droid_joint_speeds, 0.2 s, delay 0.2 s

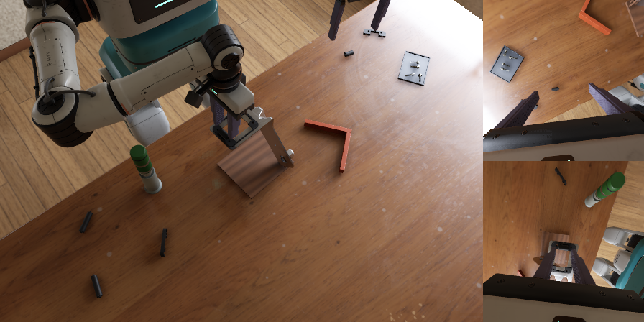R joints 96 20 -81 100 -82 100 -17, 407 -40 980, -1 -1 -100, -99 -15 1, 38. L joints 81 106 -82 121 -83 83 2, 295 458 897, 6 -11 -99, -22 -97 9, 128. Torso joints 325. Base. Camera 868 -302 1828, -38 25 -89, 55 83 0

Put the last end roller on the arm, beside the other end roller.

[0.05, 0.00, -0.03, -0.02, 0.04, -0.02, -0.02, 0.70, 0.25, -0.04, -0.20, -0.02, -0.18, 0.22, 0.01, 0.00, -0.009, 0.000, 0.000, 0.00]
